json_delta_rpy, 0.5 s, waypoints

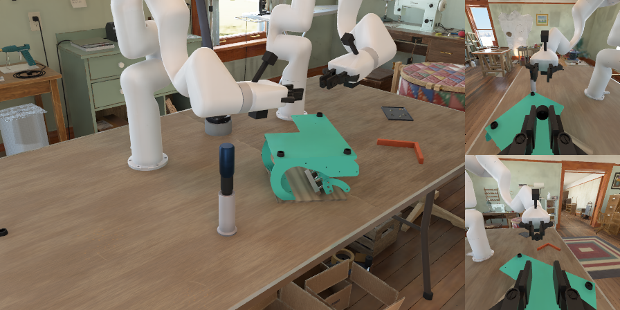R 436 -101 275, 10 99 -10, 99 -10 0, 31. L 435 60 278, 0 -98 -20, -100 0 1, 17. Camera 1173 -911 616, -69 58 -43, 64 77 0

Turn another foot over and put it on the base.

{"right": {"position": {"x": -63.4, "y": -170.7, "z": -43.5}, "rotation": {"roll": -20.7, "pitch": 2.1, "yaw": -21.0}}, "left": {"position": {"x": -55.9, "y": 14.0, "z": -26.9}, "rotation": {"roll": 33.6, "pitch": -0.4, "yaw": -0.2}, "grip": 0.13}}
